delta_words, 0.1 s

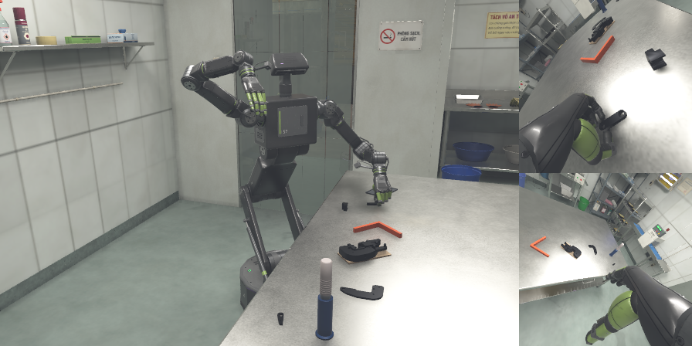R -13 277 1714, 0 100 0, 39 0 -92, 96, tips 15 -12 123, 21 106 124, 4 106 125, -13 107 122, -28 104 102. L 530 752 1873, 0 100 0, 4 0 100, 13, tips 18 -27 106, 17 -67 108, 7 -43 74, -9 -40 66, -21 -39 60. Base. Camera 749, -1 30 95, 100 2 0

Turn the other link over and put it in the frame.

R right 0 L down 3t500500500i500500500m500500500r500501499l500500499
